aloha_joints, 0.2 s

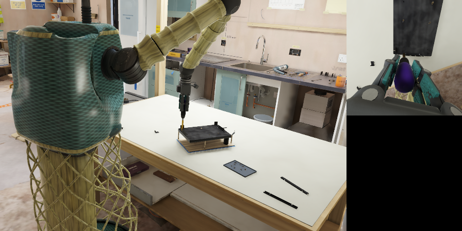R joints 138 38 17 131 102 40 -65, 540 -264 234, -2 1 -100, -80 -60 1, 32. Torso joints 754. Base. Camera -1014 -1028 800, 83 44 -34, 48 -87 4
[2.410, 0.667, 0.299, 2.284, 1.786, 0.699, -1.128, 0.29, 0.754, 0.000, 0.000, 0.000]

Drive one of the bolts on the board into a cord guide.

[2.406, 0.661, 0.303, 2.279, 1.789, 0.702, -1.127, 0.00, 0.754, 0.000, 0.000, 0.000]
